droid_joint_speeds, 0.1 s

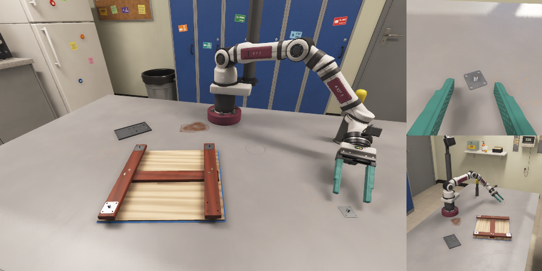R joints -64 74 61 -92 67 -72, 423 428 32, 82 -15 -55, -17 -98 0, 56. Camera 867 158 434, -81 -26 -52, -29 96 -2

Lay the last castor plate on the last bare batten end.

[0.15, -0.19, 0.14, 0.44, -0.42, -0.51, 0.49]
